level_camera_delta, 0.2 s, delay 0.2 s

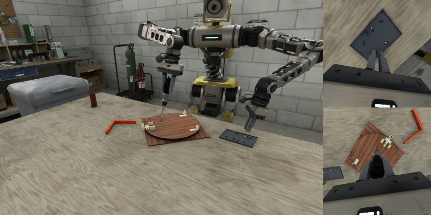R 16 255 875, -19 98 -8, -86 -13 49, 31. L 381 431 786, -24 97 4, 9 -2 100, 10. Base. Camera 481, -1 37 93, 100 4 0

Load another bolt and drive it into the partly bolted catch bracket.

R461509500498500504490 L518508484495497474500 B500500500
